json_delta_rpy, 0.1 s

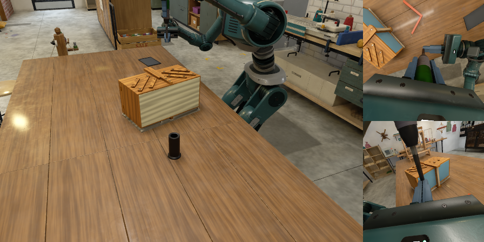R 430 -72 1001, 9 99 -13, 100 -9 0, 1. L 432 -63 1127, 0 0 -100, -34 -94 0, 31. Base. Camera 506 1301 1373, -9 -84 -53, -99 11 0

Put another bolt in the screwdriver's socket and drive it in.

{"right": {"grip": 0.14}, "left": {"grip": 0.01}}
